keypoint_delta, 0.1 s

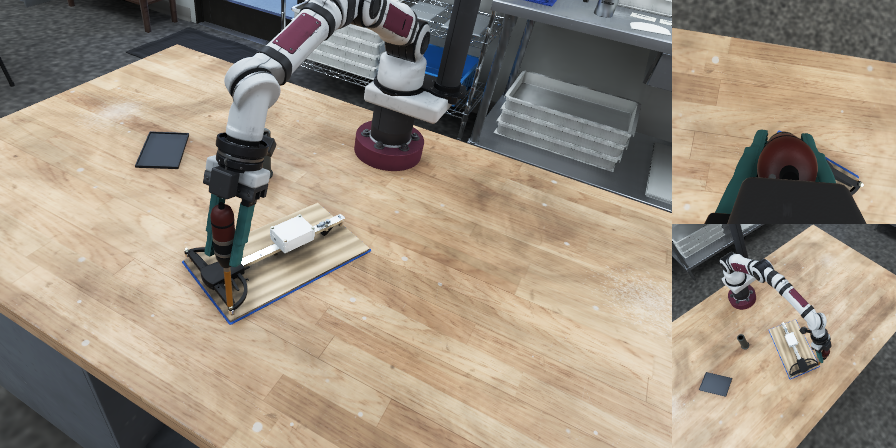R -124 528 530, -16 93 -32, -90 0 45, 32. Camera 1448, 5 66 75, 100 -8 0

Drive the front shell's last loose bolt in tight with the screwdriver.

R500498500491500504509500496
